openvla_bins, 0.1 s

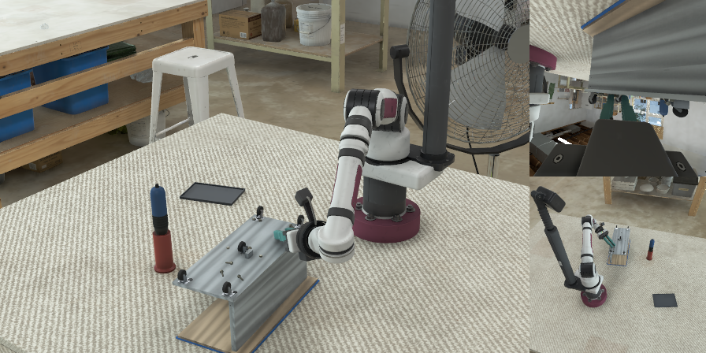R 39 114 1575, -34 0 94, -92 18 -34, 13. Camera 887, -3 -91 -41

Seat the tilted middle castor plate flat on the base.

128 127 128 128 128 128 42
